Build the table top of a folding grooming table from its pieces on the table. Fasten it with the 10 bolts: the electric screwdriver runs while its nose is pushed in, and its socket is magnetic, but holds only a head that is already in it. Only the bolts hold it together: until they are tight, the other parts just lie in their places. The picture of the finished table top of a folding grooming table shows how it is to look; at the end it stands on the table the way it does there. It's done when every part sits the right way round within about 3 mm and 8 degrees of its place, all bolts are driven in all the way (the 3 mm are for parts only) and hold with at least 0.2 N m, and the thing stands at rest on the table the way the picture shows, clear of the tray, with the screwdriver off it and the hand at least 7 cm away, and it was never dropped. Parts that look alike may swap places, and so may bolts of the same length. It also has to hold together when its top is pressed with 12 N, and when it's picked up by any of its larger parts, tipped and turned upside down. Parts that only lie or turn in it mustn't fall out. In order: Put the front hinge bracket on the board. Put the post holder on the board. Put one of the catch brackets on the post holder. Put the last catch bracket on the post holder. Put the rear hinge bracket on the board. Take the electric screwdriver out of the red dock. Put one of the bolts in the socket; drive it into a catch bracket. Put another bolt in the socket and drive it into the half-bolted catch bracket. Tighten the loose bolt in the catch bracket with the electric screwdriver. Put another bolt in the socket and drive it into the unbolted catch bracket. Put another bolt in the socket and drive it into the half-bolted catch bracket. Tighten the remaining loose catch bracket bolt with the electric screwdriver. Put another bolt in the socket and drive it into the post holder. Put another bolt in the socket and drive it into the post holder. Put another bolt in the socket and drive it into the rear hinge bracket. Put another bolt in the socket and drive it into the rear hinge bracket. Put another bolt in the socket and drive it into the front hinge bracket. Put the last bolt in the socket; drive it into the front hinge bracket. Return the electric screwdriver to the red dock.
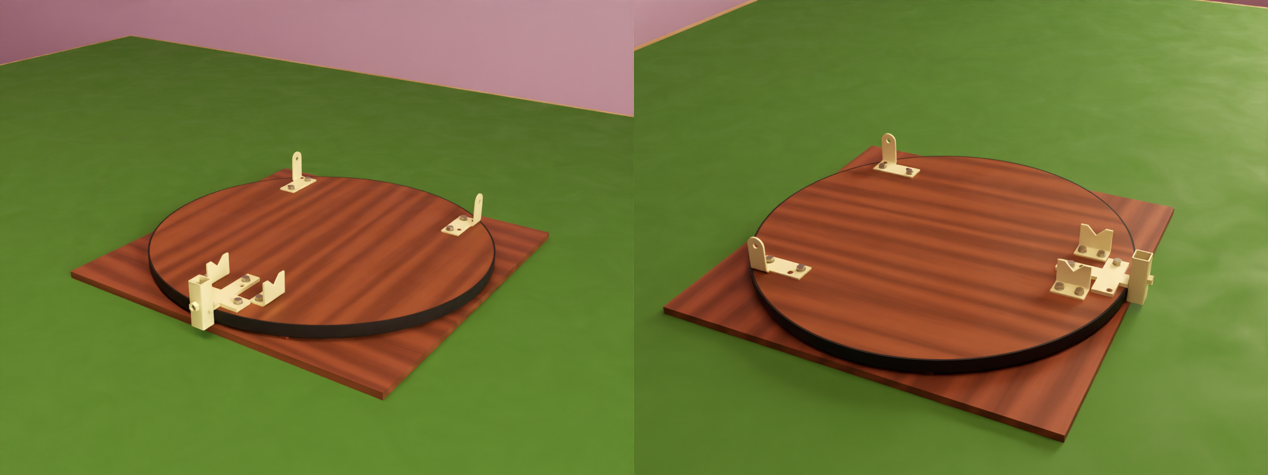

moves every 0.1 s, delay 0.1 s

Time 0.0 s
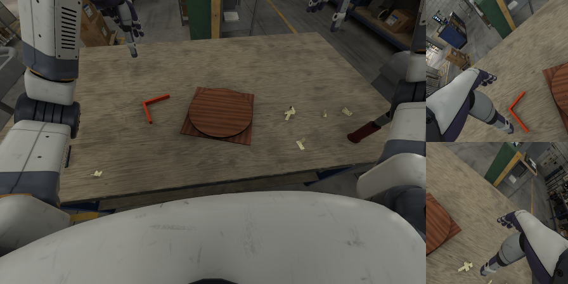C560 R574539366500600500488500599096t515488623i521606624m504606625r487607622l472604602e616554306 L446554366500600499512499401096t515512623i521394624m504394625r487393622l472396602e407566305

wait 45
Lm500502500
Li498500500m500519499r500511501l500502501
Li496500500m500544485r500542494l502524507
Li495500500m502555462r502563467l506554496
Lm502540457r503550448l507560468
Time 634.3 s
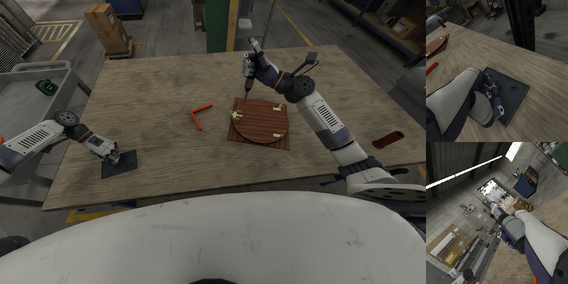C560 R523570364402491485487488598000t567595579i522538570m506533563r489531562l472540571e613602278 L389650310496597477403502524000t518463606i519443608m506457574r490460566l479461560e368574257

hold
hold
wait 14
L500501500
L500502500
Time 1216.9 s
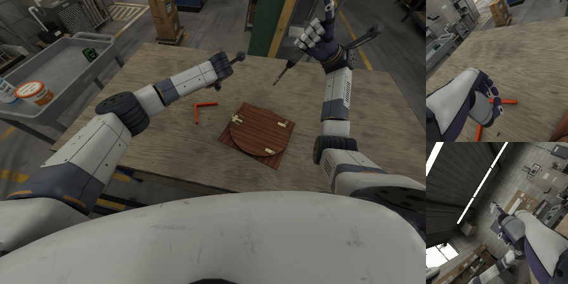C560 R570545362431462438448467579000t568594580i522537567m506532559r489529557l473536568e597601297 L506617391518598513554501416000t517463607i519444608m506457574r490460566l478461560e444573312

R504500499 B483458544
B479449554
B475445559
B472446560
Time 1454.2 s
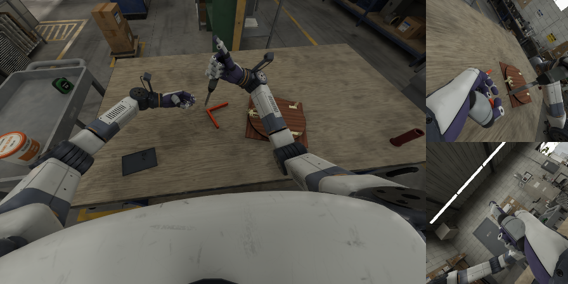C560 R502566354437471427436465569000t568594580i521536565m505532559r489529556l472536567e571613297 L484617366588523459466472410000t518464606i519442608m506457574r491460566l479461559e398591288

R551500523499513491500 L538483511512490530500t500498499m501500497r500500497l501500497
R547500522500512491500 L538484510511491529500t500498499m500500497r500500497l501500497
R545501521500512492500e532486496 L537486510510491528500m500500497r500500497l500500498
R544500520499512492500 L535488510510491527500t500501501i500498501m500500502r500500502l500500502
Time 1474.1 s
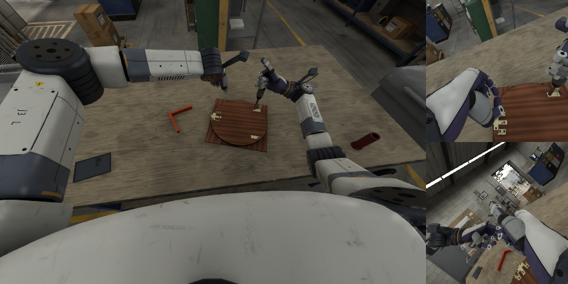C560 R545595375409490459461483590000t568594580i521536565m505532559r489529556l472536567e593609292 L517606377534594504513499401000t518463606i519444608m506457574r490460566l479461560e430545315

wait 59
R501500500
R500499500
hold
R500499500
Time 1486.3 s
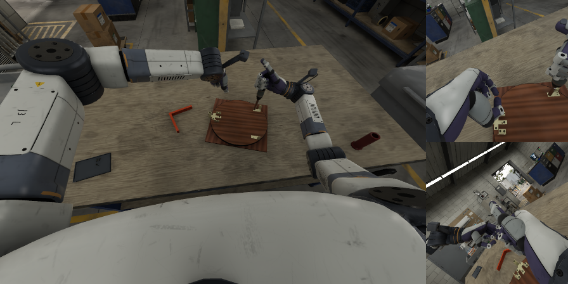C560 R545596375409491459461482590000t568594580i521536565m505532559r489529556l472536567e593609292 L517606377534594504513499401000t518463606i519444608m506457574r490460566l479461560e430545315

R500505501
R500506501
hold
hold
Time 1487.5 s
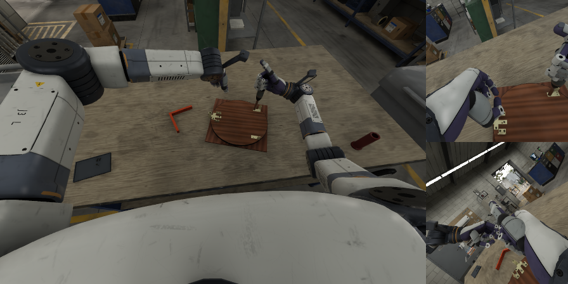C560 R545597375409492459461482590000t568594580i521536565m506532559r489529556l472536567e593609292 L517606378534594504513500401000t518463606i519444608m506457574r490460566l479461560e430545315

hold
hold
R501504501
hold
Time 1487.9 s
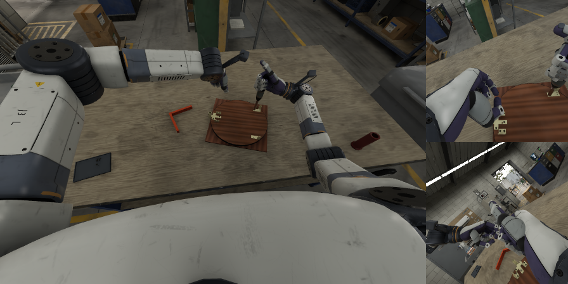C560 R545597375409492459461482590000t568594580i521536565m506532559r489529556l472536567e593609292 L517606378534594504513500401000t518463606i519444608m506457574r490460566l479461560e430545315

hold
R502504501
hold
hold
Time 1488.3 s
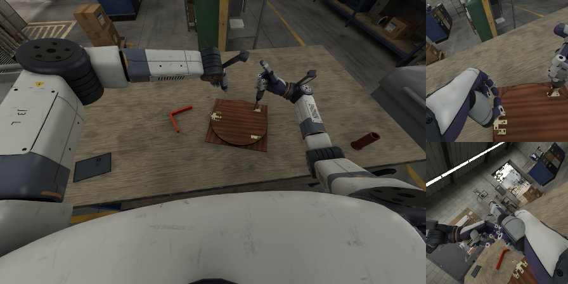C560 R545597375409492459461482590000t568594580i521536565m506532559r489529556l472536567e593609292 L517606378534594504513500401000t518463606i519444608m506457574r490460566l479461560e430545315

hold
hold
R501505502
hold
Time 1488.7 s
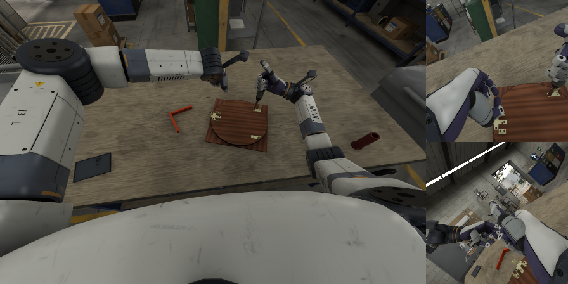C560 R545597375409491459461482590000t568594580i521536565m506532559r489529556l472536567e593609292 L517606377534594504513500401000t518463606i519444608m506457574r490460566l479461560e430545315

hold
R500504501
hold
hold
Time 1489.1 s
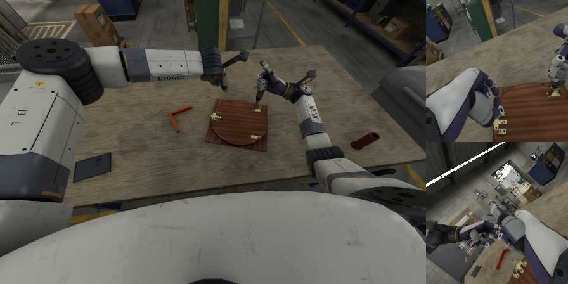C560 R545597375409492459461482590000t568594580i521536565m506532559r489529556l472536567e593609292 L517606378534594504513500401000t518463606i519444608m506457574r490460566l479461560e430545315

R501504501
hold
R501505501
hold
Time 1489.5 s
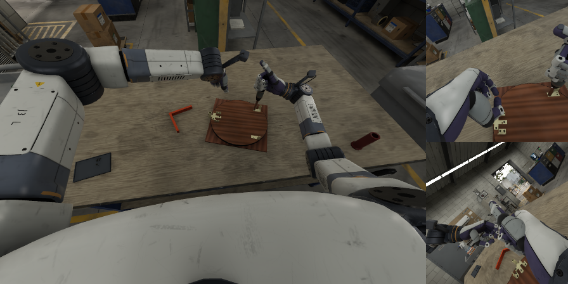C560 R545598375409492459460482590000t568593580i521536565m506532558r489529555l473535567e593609292 L517606377534594504513500401000t518463606i519444608m506457574r490460566l479461560e430545315

Ri501500496
hold
hold
hold
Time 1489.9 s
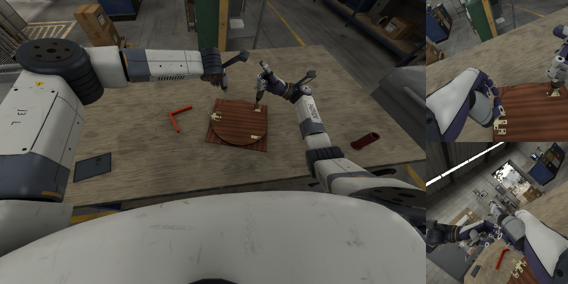C560 R545598375409492459461482590000t568593580i522536565m506532559r489529555l473535567e593609292 L517606378534594504513500401000t518463606i519444608m506457574r490460566l479461560e430545315

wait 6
R501502501
R501501502
R501500502
R501499501
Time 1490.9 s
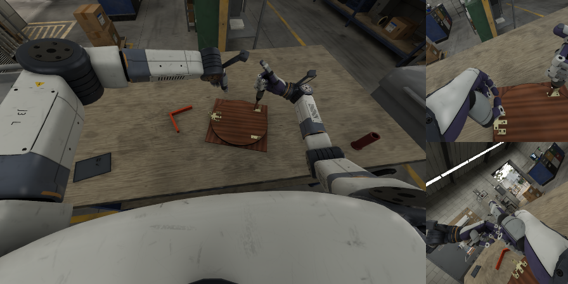C560 R545597375409492459461483590000t568593580i522536565m506532559r489529555l473535567e593609292 L517606377534594504513500401000t518463606i519444608m506457574r490460566l479461560e430545315

hold
hold
hold
R500501501
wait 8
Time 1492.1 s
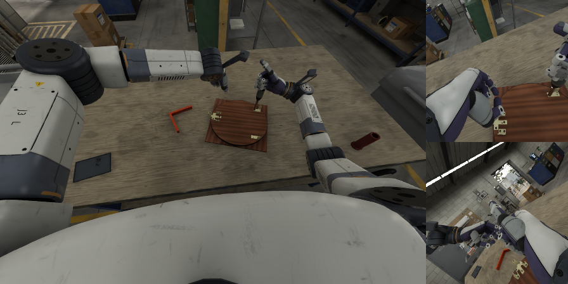C560 R545597375409491459461483590000t568593580i522536565m506532559r489529555l472535567e593609292 L517606377534594504513499401000t518463606i519444608m506457574r490460566l479461560e430545315

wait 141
L496501501500497500500
R501499500 L484502501499489501500
R501498500e503498500 L471504501499480501500
R501496500 L460505502498472501500
R501489500 L454506502498467501500e492498498
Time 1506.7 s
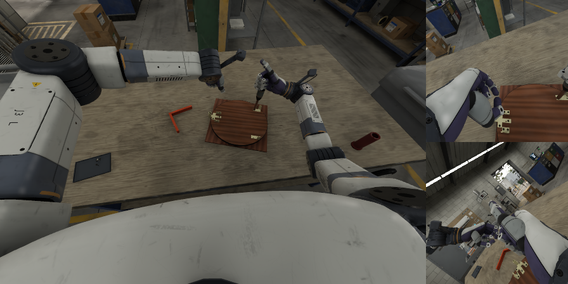C560 R545597375409491459461483590000t568593580i522536565m505532559r489529555l472536567e593609291 L511607378532594508527499404000t518463606i519444608m506457574r490460566l479461560e428545315

R500477499 L450507502498465502500
R500467499 L450507501498465502500
R499460500 L449507502497464502500e498503500
R499459501e509489504 L450507503497464502500
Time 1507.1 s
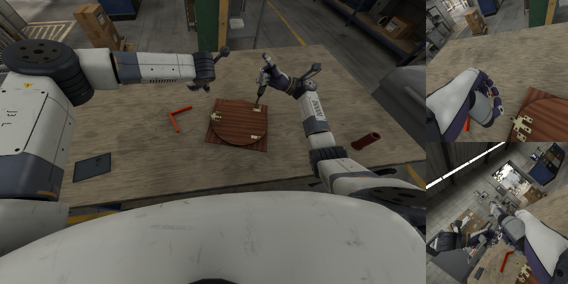C560 R545589375409490459461483590000t568593580i522536565m505532559r489529555l472536567e595607291 L491609379524595519568497427000t518463606i519444608m506457574r490460566l479461560e424545314

R499461501 L450506504497464503500e502504500
R499470500e508497505 L451508503497465503500
R501472500 L451505504498465502500e503505501
R501483499e506500503 L451510501497465502500
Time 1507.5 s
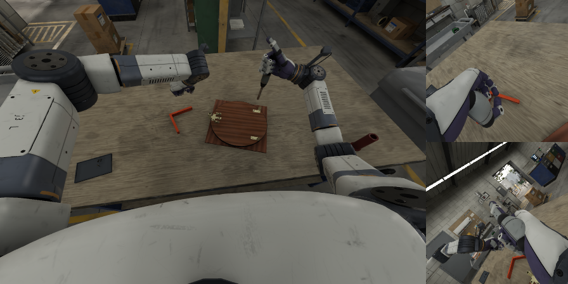C560 R545577375409490459461483590000t568593580i522536565m505532559r489529555l472536567e598604293 L472613381512596524593498463000t518463606i519444608m506457574r490460566l479461560e424549314

R501488500 L453506503498467502500e504506501
L457509502498470502500
L463504503498474501500
L469505502498478501500
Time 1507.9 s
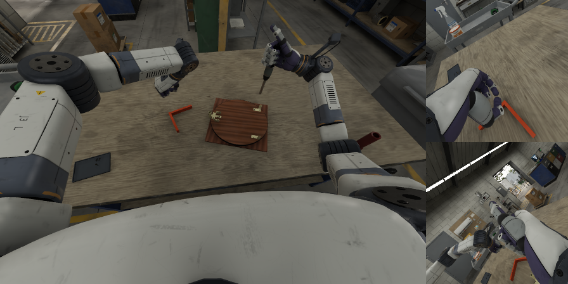C560 R545568375409490459461483590000t568593580i522536565m505532559r489529555l472536567e600602294 L450614382497597523599500515000t518463606i519444608m506457574r490460566l479461560e425550314

L476503501499483501500
L483502501500488501500
L491501501500494501500
hold
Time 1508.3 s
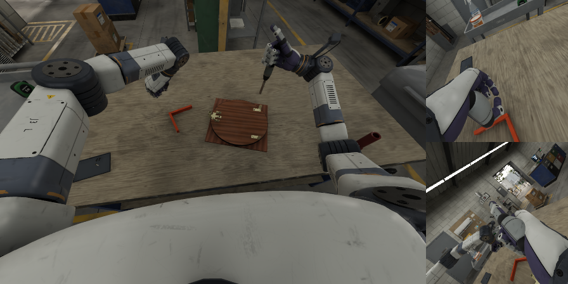C560 R545568375409490459461483590000t568593580i522536565m505532559r489529555l472536567e600602294 L439616383490598520592501540000t518463606i519444608m506457574r490460566l479461560e427553314

hold
hold
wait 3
B500499505
B500497515
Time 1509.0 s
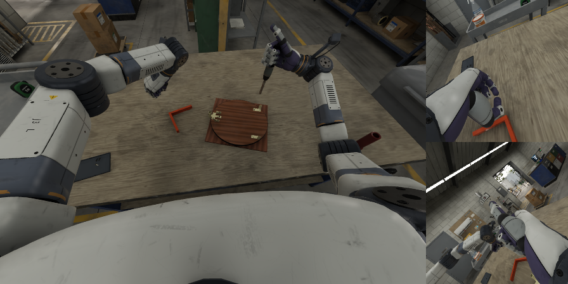C560 R545568375409490459461483590000t568593580i522536565m505532559r489529555l472536567e600602294 L439616383489597519591502541000t518463606i519444608m506457574r490460566l479461560e427554314

B500493527
B500490540
B499488551
B499486559
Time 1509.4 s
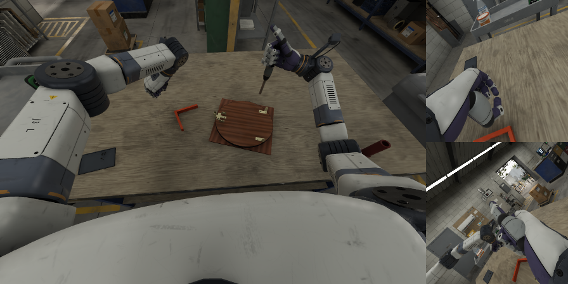C560 R545568375409490459461483590000t568593580i522536565m505532559r489529555l472536567e600602294 L439616383489597519591502541000t518463606i519444608m506457574r490460566l479461560e427554314

B499483567
B497482573
B495481576
B495481577
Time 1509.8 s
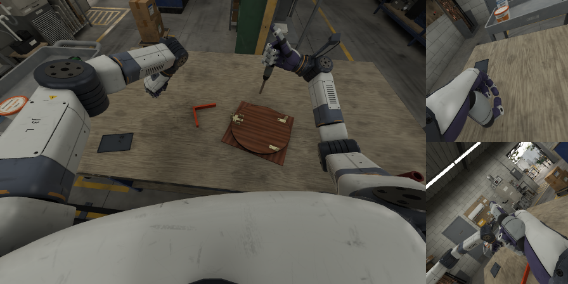C560 R545568375409490459461483590000t568593580i522536565m505532559r489529555l472536567e599602294 L439616383489597519591502541000t518463606i519444608m506457574r490460566l479461560e427554314

B494482578
B493483575
B493485568
B493487561
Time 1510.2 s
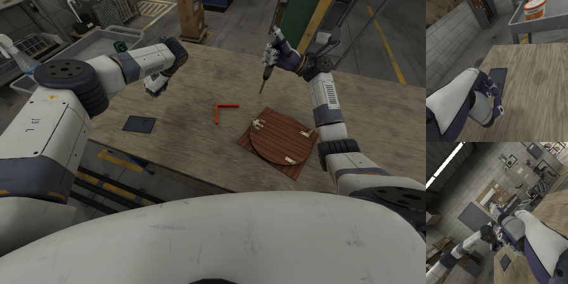C560 R545568375409490459461483590000t568593580i522536565m505532559r489529555l472536567e599602294 L439616383489597520591502541000t518463606i519444608m506457574r490460566l479461560e427554314

B493489553
B494491544
B495494532
B497497520
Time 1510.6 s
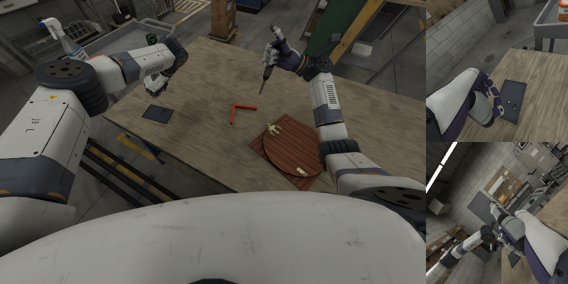C560 R545568375409490459461483590000t568593580i522536565m505532559r489529555l472536567e600602294 L439616383489597520591502541000t518463606i519444608m506457574r490460566l479461560e427554314

hold
hold
hold
hold
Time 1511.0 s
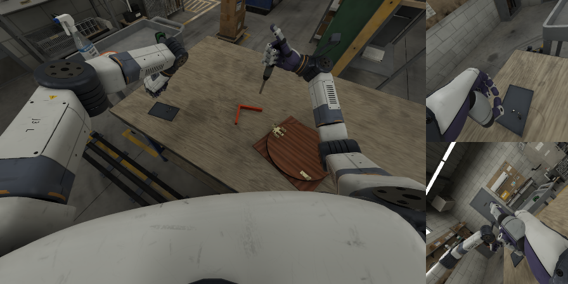C560 R545568375409490459461483590000t568593580i522536565m505532559r489529555l472536567e600602294 L439616383489598520591502541000t518463606i519444608m506457574r490460566l479461560e427554314

hold
hold
hold
hold
hold
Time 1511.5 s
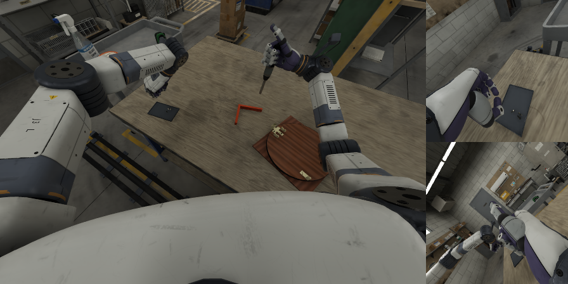C560 R545568375409490459461483590000t568593580i522536565m505532559r489529555l472536567e600602294 L439616383489598519591502541000t518463606i519444608m506457574r490460566l479461560e427554314

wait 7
L501509498
L503521495
L504534492
L505541491
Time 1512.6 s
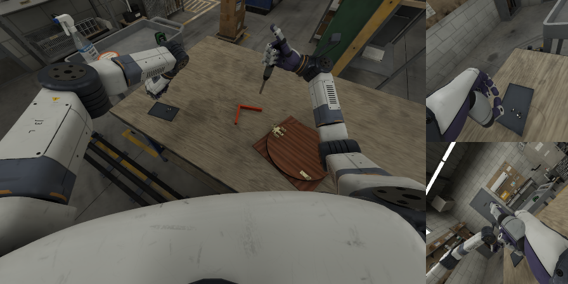C560 R545568375409490459461483590000t568593580i522536565m505532559r489529555l472536567e600602294 L439620382489598519591502541000t518463606i519444608m506457574r490460566l479461560e428556314

L504541493
L503536496
L502529498e510514499
L501524498
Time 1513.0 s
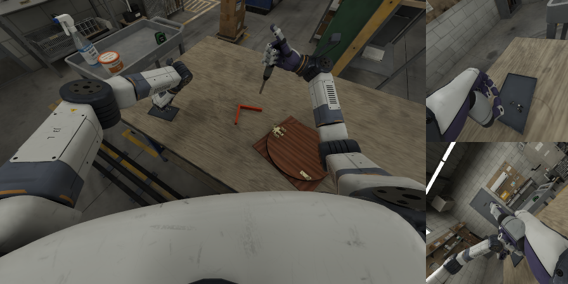C560 R545568375409490459461483590000t568593580i522536565m505532559r489529555l472536567e600602294 L441636379489597519591502541000t518463606i519444608m506457574r490460566l479461560e430565313

L500514500
hold
hold
hold
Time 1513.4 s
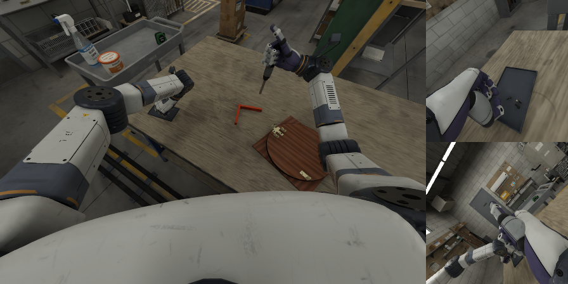C560 R545569375409490459461483590000t568593580i522536565m505532559r489529555l472536567e600602294 L441643379489598519591502541000t518463606i519444608m506457574r490460566l479461560e433569313

hold
hold
hold
hold
hold
hold
hold
hold
hold
hold
hold
hold
hold
hold
L500500499
hold
hold
hold
hold
hold
hold
hold
hold
L500500500
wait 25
L499501501
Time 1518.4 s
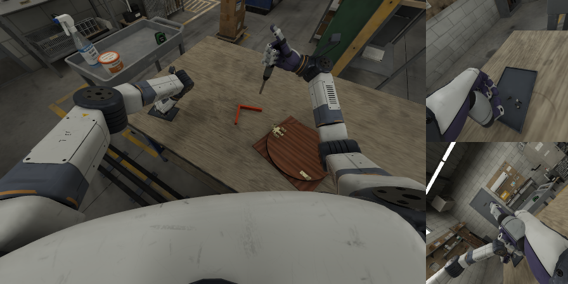C560 R545568375409490459461483590000t568593580i522536565m505532559r489529555l472536567e600602294 L441643379489597519591502541000t518463606i519444608m506457574r490460566l479461560e433569313

L497505506500497500500
L495511510500495500500
L497514509500496500500
L498515505500498500500
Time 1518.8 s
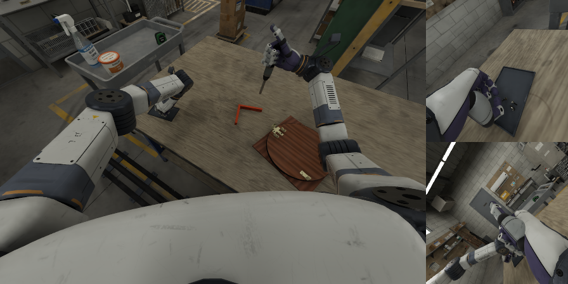C560 R545568375409490459461483590000t568593580i522536565m505532559r489529555l472536567e600602294 L440646382489598519589502545000t518463606i519444608m506457574r490460566l479461560e438571313

L499509502
hold
hold
hold
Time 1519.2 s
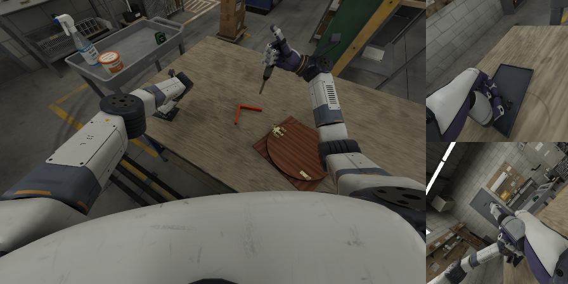C560 R545568375409490459461483590000t568593580i522536565m505532559r489529555l472536567e600602294 L439649382488598518589502546000t518463606i519444608m506457574r490460566l479461560e444574312

L500500500
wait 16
L500502500
L500504500
L501505499
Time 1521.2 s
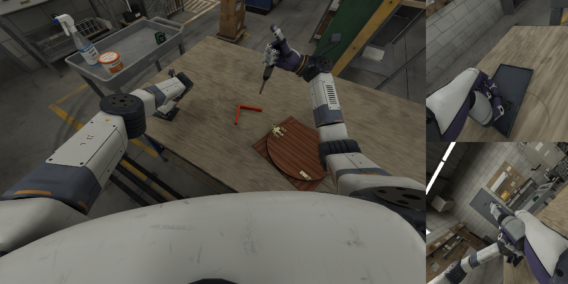C560 R545568375409490459461483590000t568593580i522536565m505532559r489529555l472536567e600602294 L439649383488598519589502546000t518463606i519444608m506457574r490460566l479461560e444574312

L500505499e504508498
L500505500
L500505500
L500500500
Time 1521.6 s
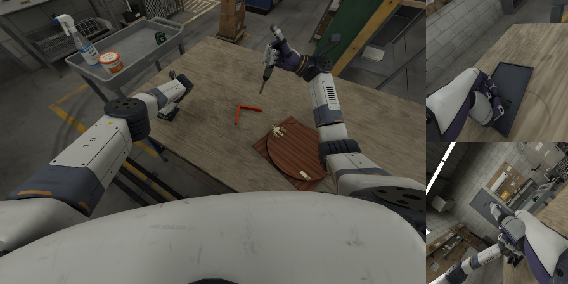C560 R545569375409490459461483590000t568593580i522536565m505532559r489529555l472536567e600602294 L439651383488598519589502546000t518462606i519444608m506457574r490460566l479461560e446577311

Lt500500501
hold
hold
hold
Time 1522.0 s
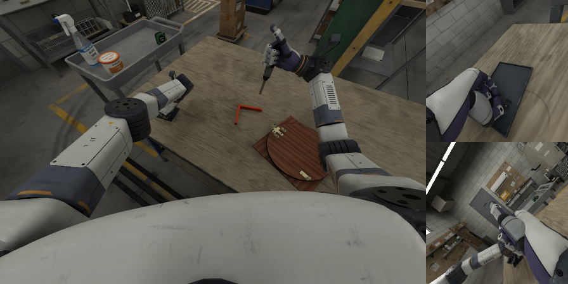C560 R545569375409490459461483590000t568593580i522536565m505532559r489529555l472536567e600602294 L440651382488598519589502546000t518462606i519444608m506457574r490460566l479461560e446577311

hold
hold
Lt500501501
hold
hold
hold
Lt499501501
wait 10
L500502500t500497501i500505500
Lt500496500
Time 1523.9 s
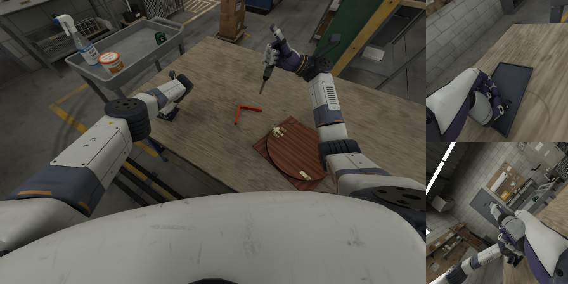C560 R545569375409490459461483590000t568593580i522536565m505532559r489529555l472536567e600602294 L439651383488598519589502546000t517462606i519444608m506457574r490460566l479461560e446577311

hold
L498502499t500501499i500501499
Lt500498498i501503498m500500499r500499498l500500498
L498499499m500500497r500500497
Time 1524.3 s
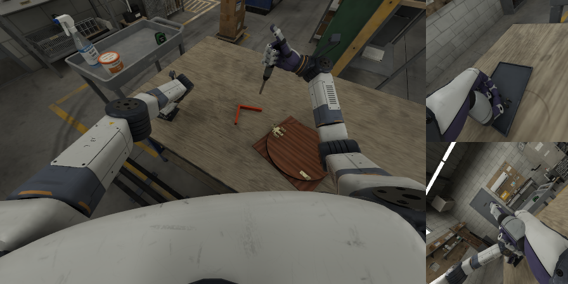C560 R545569375409490459461483590000t568593580i522536565m505532559r489529555l472536567e599602294 L440651383488598519589502546000t518460606i519447608m506457574r490460566l479461560e446577311

L499496499m500500497l501500497
L499492500m500500497r500500497
L500490500m500500497r500500497l501499497
Lm500500497r500500497
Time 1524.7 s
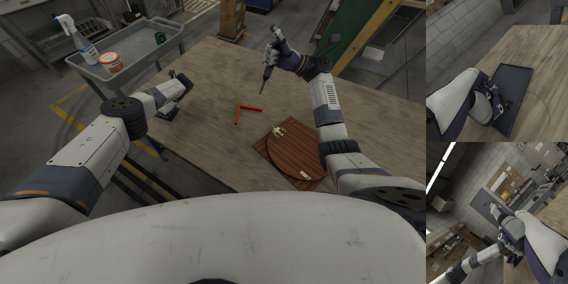C560 R545569375409490459461483590000t568593580i522536565m505532559r489529555l472536567e600602294 L439649382488598519589502546000t517460606i519447608m506457570r491460563l479461556e444576312

L500497499m500500497
Lm500499498r499499498l500499499
hold
Ll500499499
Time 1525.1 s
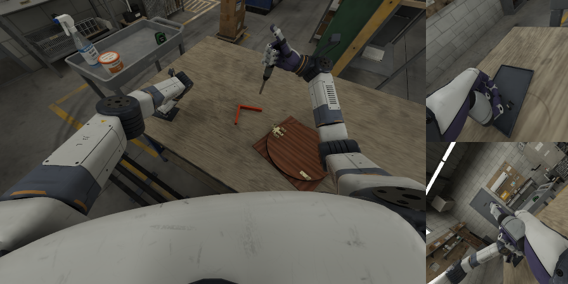C560 R545569375409490459461483590000t568593580i522536565m505532559r489529555l472536567e600602294 L439648382488598519589502546000t517460606i519447608m506456567r490460560l479460554e442575312

L500500500r500499499
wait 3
Lt501497499
hold
hold
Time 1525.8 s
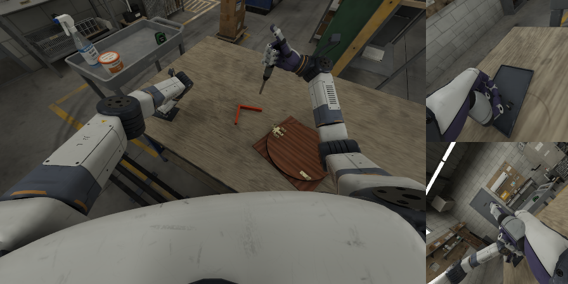C560 R545569375409490459461483590000t568593580i522536565m505532559r489529555l472536567e600602294 L439648382488598519589502546000t518460606i519447608m506456566r490458559l479459553e442575312

hold
hold
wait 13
R499499499 L500498500
R489495495500499501500 L500487500
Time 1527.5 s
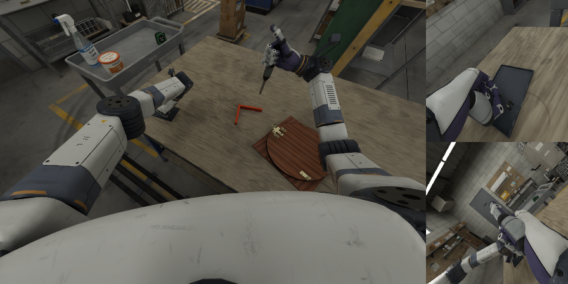C560 R545569375409490459461483590000t568593580i522536565m505532559r489529555l472536567e600602294 L439648382488598519589502546000t518460606i519447608m506456566r490458559l479459553e442575312

R478490490500497504500 L500473500
R469486486501495506500 L502466498502504497500
R466483485501495506500 L506465496505508494500
R463482484500495506500 L508470493508514491500
